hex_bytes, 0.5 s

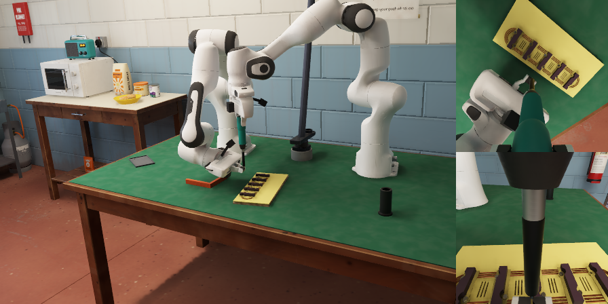R 10 651 1795, 88 25 -39, -40 -2 -91, 2. L 22 450 1790, -1 100 0, 28 0 -96, 34. Camera 729, -2 30 95, 100 7 0

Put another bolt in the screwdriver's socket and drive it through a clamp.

82680A7F2800800800FE6800800800800800800FC8
